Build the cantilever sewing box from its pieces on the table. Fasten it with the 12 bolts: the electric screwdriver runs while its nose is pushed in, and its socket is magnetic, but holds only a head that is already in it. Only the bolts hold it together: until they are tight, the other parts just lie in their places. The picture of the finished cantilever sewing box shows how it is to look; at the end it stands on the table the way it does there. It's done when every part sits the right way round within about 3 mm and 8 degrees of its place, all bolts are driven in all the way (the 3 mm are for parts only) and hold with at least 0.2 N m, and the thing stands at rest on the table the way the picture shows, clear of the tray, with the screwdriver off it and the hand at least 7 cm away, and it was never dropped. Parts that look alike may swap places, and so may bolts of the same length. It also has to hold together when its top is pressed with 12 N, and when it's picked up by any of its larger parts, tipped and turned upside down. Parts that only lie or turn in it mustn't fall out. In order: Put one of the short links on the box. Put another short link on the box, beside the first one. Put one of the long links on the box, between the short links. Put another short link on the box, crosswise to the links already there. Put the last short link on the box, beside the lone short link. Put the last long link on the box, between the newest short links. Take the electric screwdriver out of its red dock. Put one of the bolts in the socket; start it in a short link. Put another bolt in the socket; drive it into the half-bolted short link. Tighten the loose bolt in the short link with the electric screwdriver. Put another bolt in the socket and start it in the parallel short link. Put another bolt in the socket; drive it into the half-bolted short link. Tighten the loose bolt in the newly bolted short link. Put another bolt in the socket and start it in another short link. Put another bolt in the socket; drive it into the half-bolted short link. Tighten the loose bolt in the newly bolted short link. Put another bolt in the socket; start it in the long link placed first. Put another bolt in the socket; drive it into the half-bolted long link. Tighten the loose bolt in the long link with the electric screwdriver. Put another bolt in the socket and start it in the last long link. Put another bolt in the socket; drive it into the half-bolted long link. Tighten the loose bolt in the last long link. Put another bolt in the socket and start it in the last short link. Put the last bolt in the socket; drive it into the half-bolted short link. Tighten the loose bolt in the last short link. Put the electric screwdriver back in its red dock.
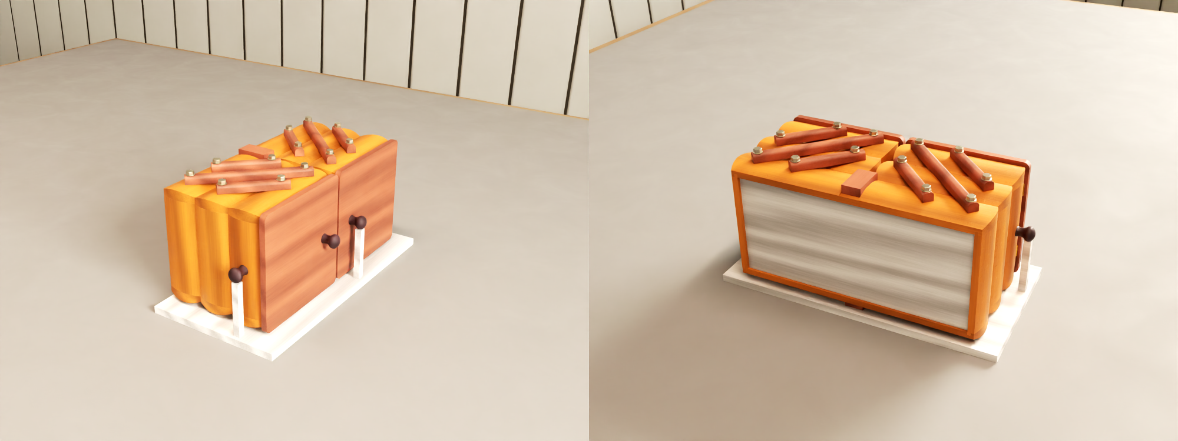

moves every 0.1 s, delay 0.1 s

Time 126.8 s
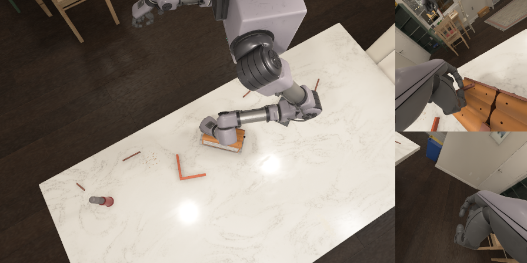C573 R437773465501600500402501482008t515530608i522563609m505544574r489540566l473538560e537745487 L519810345500600500565500424000t516461608i522444609m505455563r488457556l472460551e604731344

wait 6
L499501500
L499504499500499500500
L498507499
L498509498501499499500
L498508499
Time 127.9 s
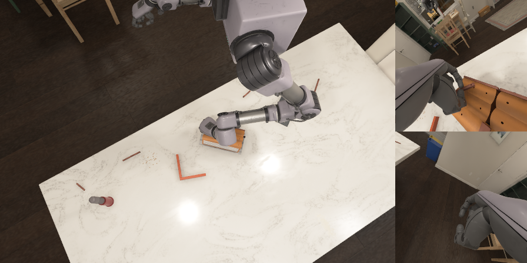C573 R437773465501600500402501482008t515530608i522563609m505544574r489540566l473538560e537745487 L518812345501600501566500425000t516461608i522444609m505455563r488457556l472460551e602732343

L499506499
L500504500
hold
L500501500t502491495i499510494
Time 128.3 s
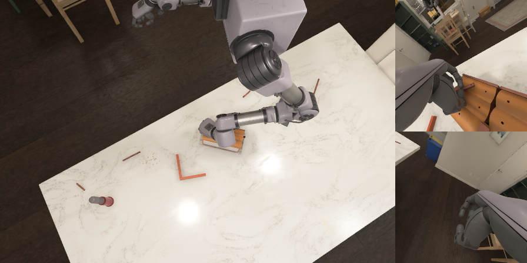C573 R437773465501600500402501482008t515530608i522563609m505544574r489540566l473538560e537745487 L518814344501600501566500425000t516461608i522444609m505455563r488457556l472460551e601733343

Lt500498499i500502499
Lt500501500i500499500
hold
Lt500502500i500498500
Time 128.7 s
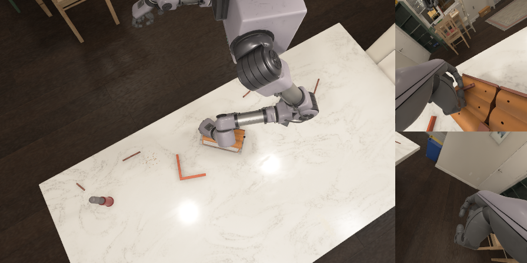C573 R437773465501600500402501482008t515530608i522563609m505544574r489540566l473538560e537745487 L518814344501600501566500425000t516462608i522444609m505455563r488457556l472460551e601733343

Lt500502500
Lt500503500i500498500m500501504r500501503l500501503
Lt500503500m500502507r500502506l501502505
Lt500503501i500499501m500502508r500503507l501502506
Li500499501m500500506r500502506
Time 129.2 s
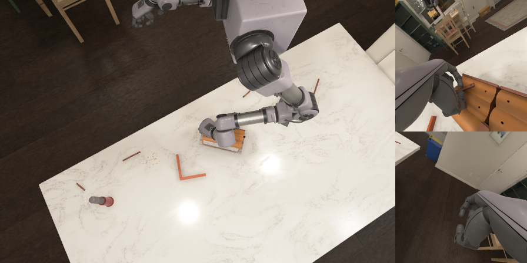C573 R437773465501600500402501482008t515530608i522563609m505544574r489540566l473538560e537745487 L518814344501600501566500425001t516465608i522441609m505457568r488459560l473462555e601733343

L500498501m500499504l500500503
L499493500m500499503r500500502l500500502
L498487499t500501500i500498500m500500502
L496481498r500500501
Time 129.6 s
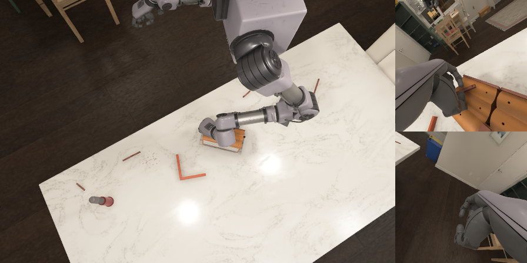C573 R437773465501600500402501482008t515530608i522563609m505544574r489540566l473538560e537745487 L518812345501600501566500425003t515467609i522441610m505456574r489460565l473462559e602732343

L494479497t500502500i500498500
L495482496
L496488496
L498494498
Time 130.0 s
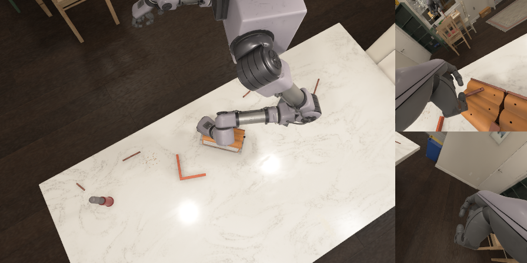C573 R437773465501600500402501482008t515530608i522563609m505544574r489540566l473538560e537745487 L516804343501600501566500425006t515469608i522438610m505457574r489460566l473462559e603731340

L499498500
hold
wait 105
L499499499500499500500
L495497494500496500500
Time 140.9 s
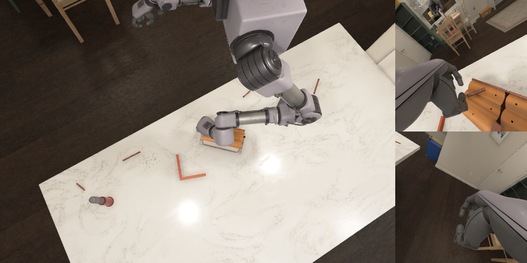C573 R437773465501600500402501482008t515530608i522563609m505544574r489540566l473538560e537745487 L515804343501600501566500425006t515469608i522438610m505457574r489460566l473462559e603731339

L489494488500491500500
L481489481500484500500
L474485475500478500500
L469482469499474500500
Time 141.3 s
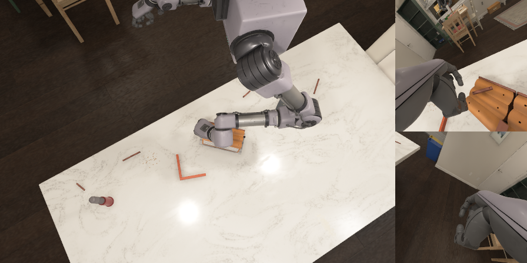C573 R437773465501600500402501482008t515530608i522563609m505544574r489540566l473538560e537745487 L511801339501600501575500434006t515469608i522438610m505457574r489460566l473462559e602731335

L467481467499472501500
L465480467499471501500
L466481468499471500500
L465480467499470500500
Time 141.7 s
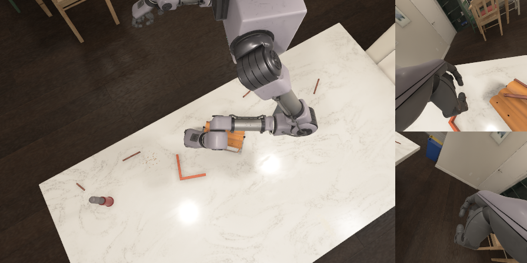C573 R437773465501600500402501482008t515530608i522563609m505544574r489540566l473538560e537745487 L497793326501600502595500467006t515469608i522438610m505457574r489460566l473462559e598733328

L465480468499471500500
L465479469499471500500
L464479469499471500500t500501500i500499500
L464478469499470500500
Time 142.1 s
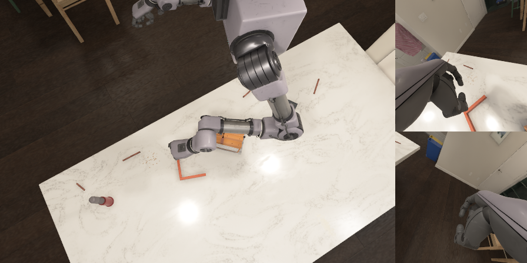C573 R437773465501600500402501482008t515530608i522563609m505544574r489540566l473538560e537745487 L483785312500600502600500509006t515469608i522438610m505457574r489460566l473462559e586741326

L466479469498471500500
L466479468498471500500
L466480466499470499500
L467481467499471499500
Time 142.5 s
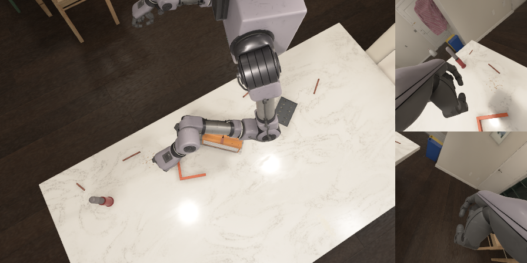C573 R437773465501600500402501482008t515530608i522563609m505544574r489540566l473538560e537745487 L468776299499600501587500549008t515470608i522437610m505457574r489460566l473462559e567749327

L467482468499471499500
L468483471499473500500
L472485475499476500500
L480490481499483499500
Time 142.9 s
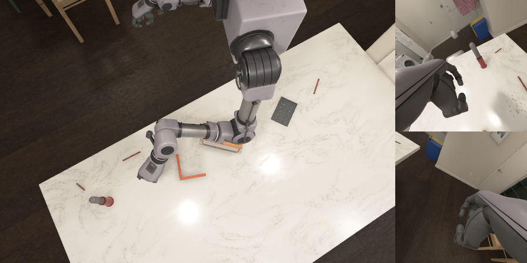C573 R437773465501600500402501482008t515530608i522563609m505544574r489540566l473538560e537745487 L454768286499600501561500579008t515470608i522437610m505457574r489460566l473462559e543751325

L488494487499489499500
hold
L499500498
hold
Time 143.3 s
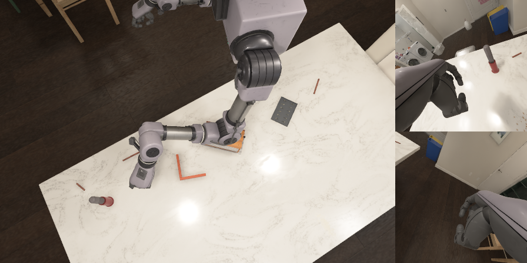C573 R437773465501600500402501482008t515530608i522563609m505544574r489540566l473538560e537745487 L448765280499600500546500589008t515470608i522437610m505457574r489460566l473462559e532749324

hold
hold
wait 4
B506499500
B516498500
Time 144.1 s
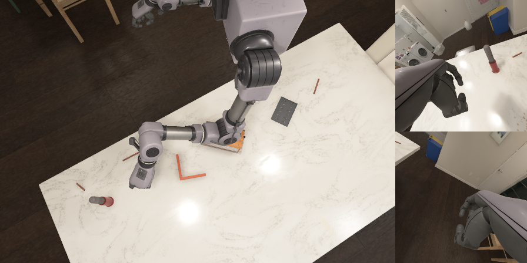C573 R437773465501600500402501482008t515530608i522563609m505544574r489540566l473538560e537745487 L448765280500600500546500589008t515470608i522437610m505457574r489460566l473462559e532749324

B528496500
B538495500
B547494500
B555493499
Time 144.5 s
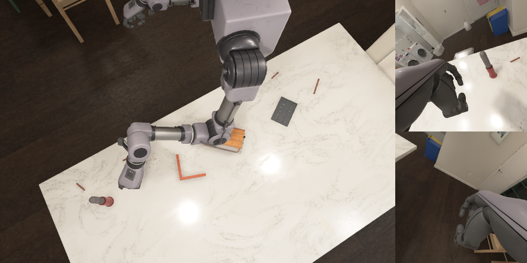C573 R425774464501600500402501482008t515530608i522563609m505544574r489540566l473538560e527745487 L436766279500600500546500589008t515470608i522437610m505457574r489460566l473462559e522749323

L498499500 B561492499
B566492499
B569491500
B569491500
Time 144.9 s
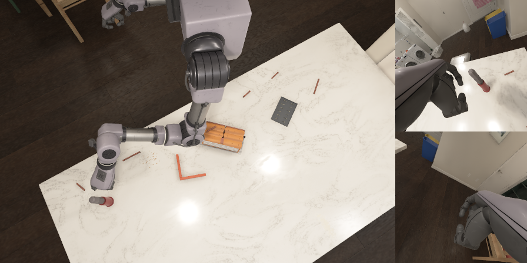C573 R398773463500600500402500482008t515530608i522563609m505544574r489540566l473538560e502745485 L409765278499600500546500589008t515470608i522437610m505457574r489460566l473462559e496749322

B568491500
B566492499
B560493499
B555493500
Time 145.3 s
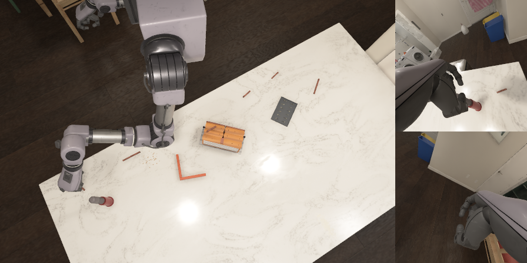C573 R367774461501600500402501482008t515530608i522563609m505544574r489540566l473538560e467745484 L377765276500600500546500589008t515470608i522437610m505457574r489460566l473462559e461749320

B545494500
B537495500
B526497500
B515498500
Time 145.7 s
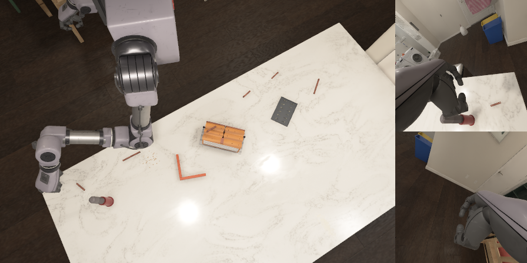C573 R350773461501600500402501482008t515530608i522563609m505544574r489540566l473538560e451745483 L360765275499600500546500589008t515470608i522437610m505457574r489460566l473462559e445749319

hold
hold
hold
hold
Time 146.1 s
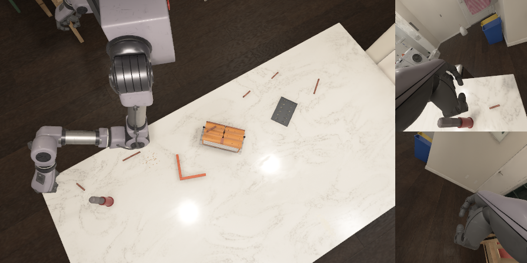C573 R350773461501600500402501482008t515530608i522563609m505544574r489540566l473538560e450745483 L360765275500600500546500589008t515470608i522437610m505457574r489460566l473462559e443749319

hold
hold
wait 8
L500501500
L500506500
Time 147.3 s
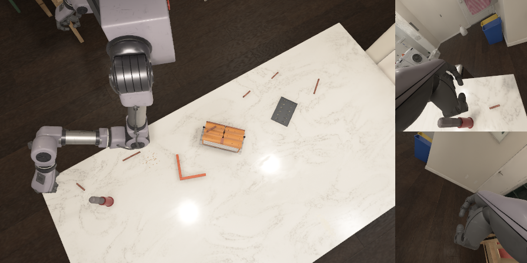C573 R350773461501600500402501482008t515530608i522563609m505544574r489540566l473538560e450745483 L360765275500600500546500589008t515470608i522437610m505457574r489460566l473462559e443749319

L500513500
L502524500
L503534499
L503542499
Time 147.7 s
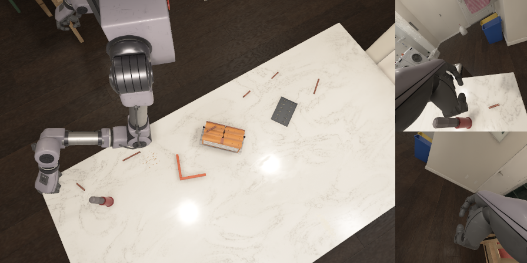C573 R350773461501600500402501482008t515530608i522563609m505544574r489540566l473538560e450745483 L360773275500600500546500589008t515470608i522437610m505457574r489460566l473462559e445750320

L502545499
L500549500
L499549499
L500549499
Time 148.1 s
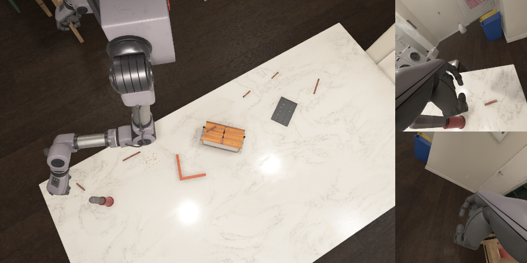C573 R350773461501600500402501482008t515530608i522563609m505544574r489540566l473538560e450745483 L360794275500600500546500589008t515470608i522437610m505457574r489460566l473462559e449751324

L502549498
L503549499
L502547499
L501543500
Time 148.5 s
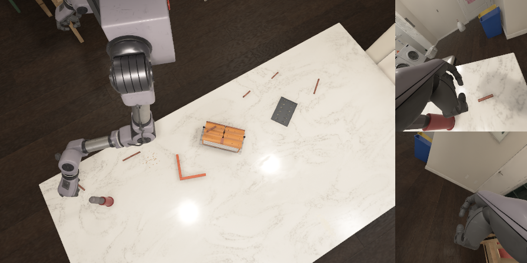C573 R350773461501600500402501482008t515530608i522563609m505544574r489540566l473538560e450745483 L361815274500600500546500589008t515470608i522437610m505457574r489460566l473462559e448751326

L500539500
L499528500
L500517500
L500508500
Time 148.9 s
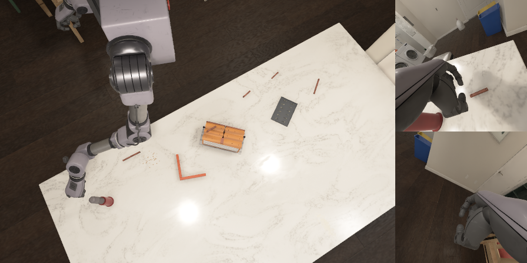C573 R350773461501600500402501482008t515530608i522563609m505544574r489540566l473538560e450745483 L361827274500600500546500589008t515470608i522437610m505457574r489460566l473462559e445751326

hold
hold
hold
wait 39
L499502500500499500500
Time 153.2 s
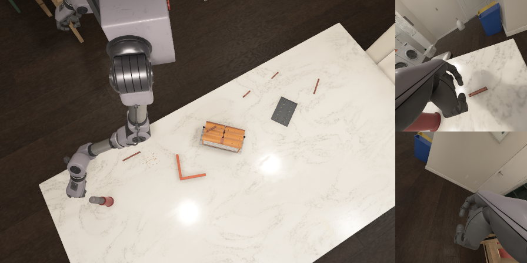C573 R350773461501600500402501482008t515530608i522563609m505544574r489540566l473538560e450745483 L361828274500600500546500589008t515470608i522437610m505457574r489460566l473462559e444751326

L496507501
L494512503
L492517505500499500500
L493520506
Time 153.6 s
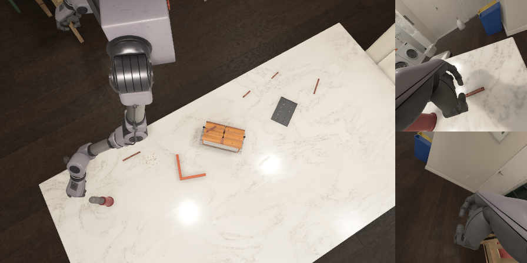C573 R350773461501600500402501482008t515530608i522563609m505544574r489540566l473538560e450745483 L359833275500600500545500589008t515470608i522437610m505457574r489460566l473462559e439750327

L495518504
L498515502
L500511501
L500508501
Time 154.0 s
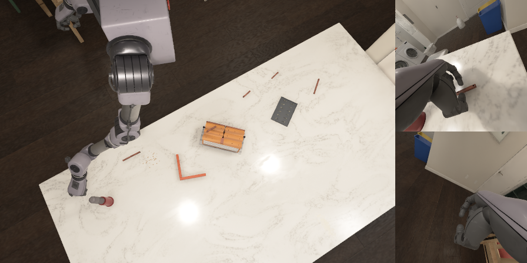C573 R350773461501600500402501482008t515530608i522563609m505544574r489540566l473538560e450745483 L358839277500600500544500590008t515470608i522437610m505457574r489460566l473462559e434749327

L500506500
L500504500
hold
hold
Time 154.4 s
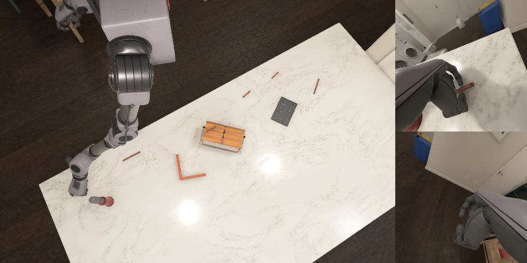C573 R350773461501600500402501482008t515530608i522563609m505544574r489540566l473538560e450745483 L358841277500600500544500590008t515470608i522438609m505457574r489460566l473462559e432748326

Lt500498500i500501500
L501501500i500502499
Lt501492497i499507497m500500498r500499498l500500499
Lt502487495i499512494m500500497r500500497l500500497
Lt502485493i499513493m500500497r500500497
Lt502483491i499514491m500500497r500500497
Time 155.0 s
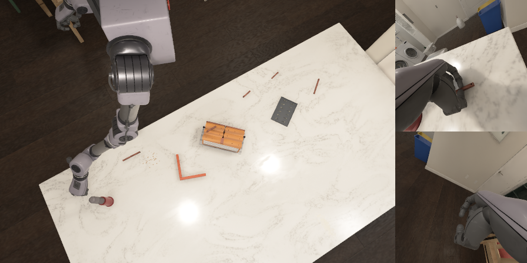C573 R350773461501600500402501482008t515530608i522563609m505544574r489540566l473538560e450745483 L358841277500600500544500590000t516463606i522444607m505456572r489460564l473462557e432748326

Li499515491m500500497r500500497l500500498
Lt503482491i499516490m500500497r500500497l500500498
L500501500t503482490i499517489m500500497r500500497l500500498
Lt503481489i499518488m500500497r500499497l500499498
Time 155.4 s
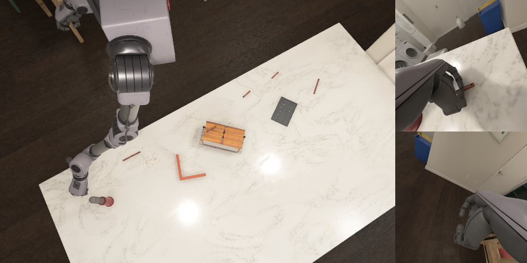C573 R350773461501600500402501482008t515530608i522563609m505544574r489540566l473538560e450745483 L358841277500600500544500590000t516462607i522444608m505456568r489460559l473462554e432748326

L500502500m500500497l500499498
Lm500500497r500499498l500499498
Lr500499498l500499498
Lm500499498r500499499
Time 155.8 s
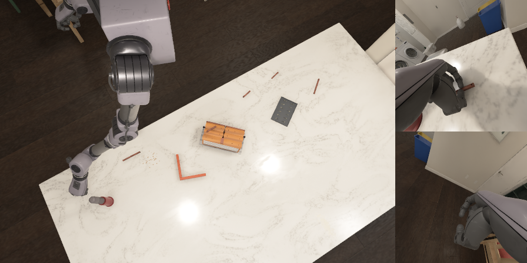C573 R350773461501600500402501482008t515530608i522563609m505544574r489540566l473538560e450745483 L358841277500600500544500590000t516462607i522445608m505456564r488458556l472461552e432748326

Lr500499499l500499499
Lm500499499
Lr500499500
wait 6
L501501500t503482490i499517489
L501500500t503483490i499516489
L500497499
L500492500i499515489
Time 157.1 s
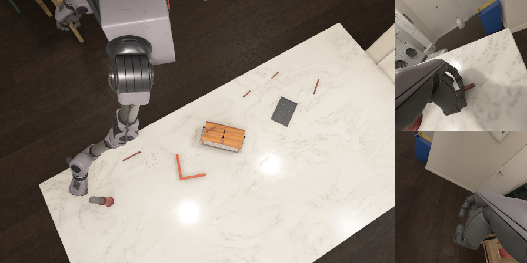C573 R350773461501600500402501482008t515530608i522563609m505544574r489540566l473538560e450745483 L358840277499600500544500590000t516462607i522445608m505455563r488457556l472460551e432748326

L502486500500499500500t503484490
L508481502500497500500t503484491i499515490
L517478504500495500500
L528478506500493500500
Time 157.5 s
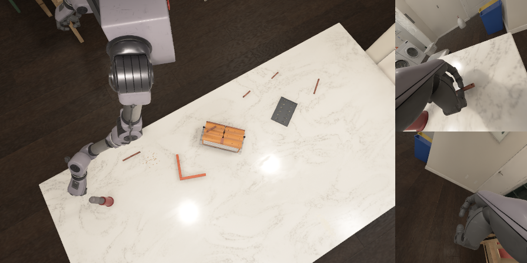C573 R350773461501600500402501482008t515530608i522563609m505544574r489540566l473538560e450745483 L359835277499600500543500590000t516462607i522445608m505455563r488457556l472460551e437750327

L536479508500491500500
L541480508500489500500
L543481509500487500500
L544481510500487499500
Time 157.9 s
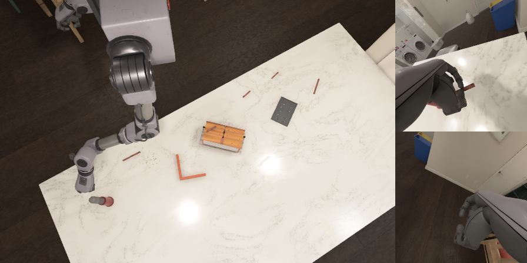C573 R350773461501600500402501482008t515530608i522563609m505544574r489540566l473538560e450745483 L373826279499600500531500595000t516462608i522445609m505455563r488457556l472460551e454752331

L545482511500487499500
L546481511500487499500
L545481510500487500500
L545481508500487500500
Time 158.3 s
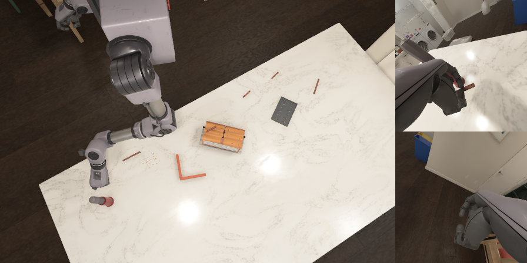C573 R350773461501600500402501482008t515530608i522563609m505544574r489540566l473538560e450745483 L391818284499600500513500599000t516462608i522445609m505455563r488457556l472460551e471752335

L544482508500487499500
L545481509500487499500
L544482510501488499500
L542482509501489500500
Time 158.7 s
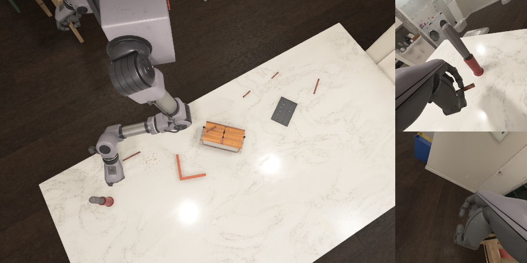C573 R350773461501600500402501482008t515530608i522563609m505544574r489540566l473538560e450745483 L410810287499600500495500600000t516462608i522445609m505455563r488457556l472460551e486748339

L534485506500491500500
L523490504500493499500
L513495503500496499500
L505498501
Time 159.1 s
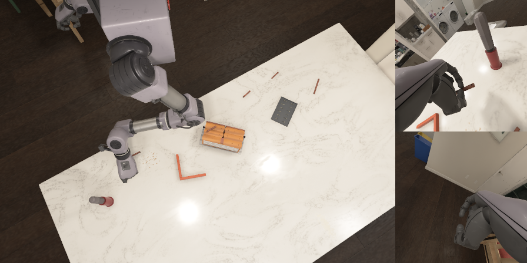C573 R350773461501600500402501482008t515530608i522563609m505544574r489540566l473538560e450745483 L425803290499600500481499598000t516462608i522445609m505455563r488457556l472460551e498743341

hold
L500500500
hold
hold
hold
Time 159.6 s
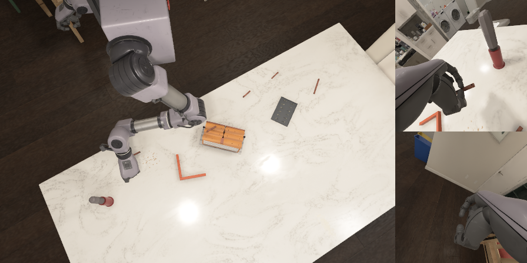C573 R350773461501600500402501482008t515530608i522563609m505544574r489540566l473538560e450745483 L426803290500600500481500598000t516462608i522445609m505455563r488457556l472460551e499743341

hold
B499500501
B494497508
B484493520
B472487535
B460482550
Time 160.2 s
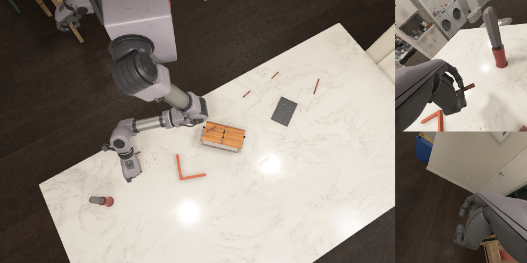C573 R351773459501600500402501479008t515530608i522563609m505544574r489540566l473538560e450745486 L433803292500600500477500597000t516462608i522445609m505455563r488457556l472460551e507743347

B451477561
Li499515489 B445473570
B442471574
B440470577
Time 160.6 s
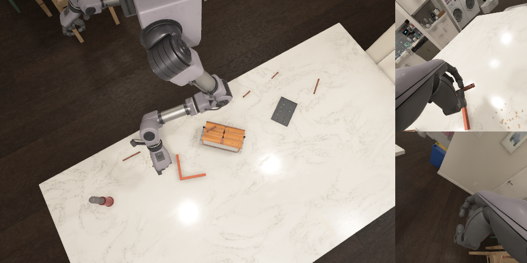C573 R360774453501600500408501461008t515530608i522563609m505544574r489540566l473538560e452745497 L471803303500600501460499592000t516462608i522445609m505455563r488457556l472460551e534743372

B442471574
B447474568
B452477562
B460481551
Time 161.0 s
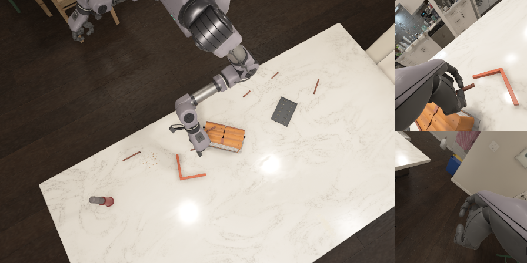C573 R369774448501600501416501445008t515530608i522563609m505544574r489540566l473538560e452745507 L506803321499600500444499583000t516462608i522445609m505455563r488457556l472460551e553743397

B471486537
B484493520
hold
hold
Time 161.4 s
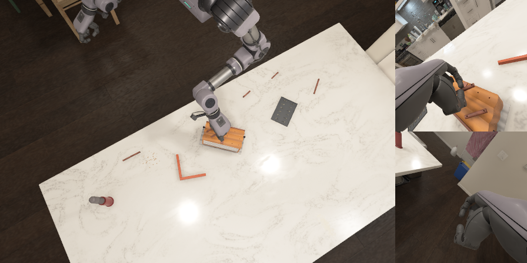C573 R375773446501600501423501436008t515530608i522563609m505544574r489540566l473538560e451745515 L526803337499600500434499575000t516462608i522445609m505455563r488457556l472460551e564743417

hold
hold
hold
hold
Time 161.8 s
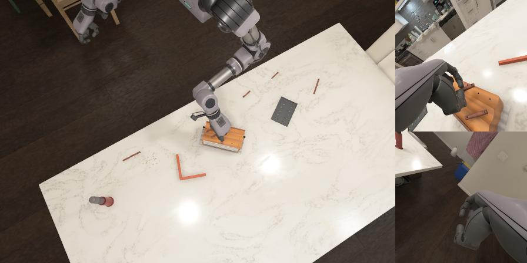C573 R375773446501600500423501436008t515530608i522563609m505544574r489540566l473538560e451745515 L526803336500600500435500576000t516462608i522445609m505455563r488457556l472460551e564743416

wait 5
Lt504485491
hold
hold
hold
L502502501
L503505501
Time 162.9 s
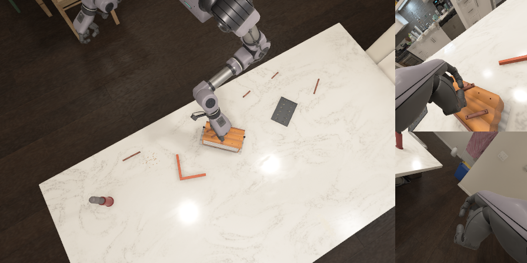C573 R375773446501600500423501436008t515530608i522563609m505544574r489540566l473538560e451745515 L526803336500600500434500576000t516462608i522445609m505455563r488457556l472460551e564743416

L503508502
L502510502500499500500
L501512502
L501512501
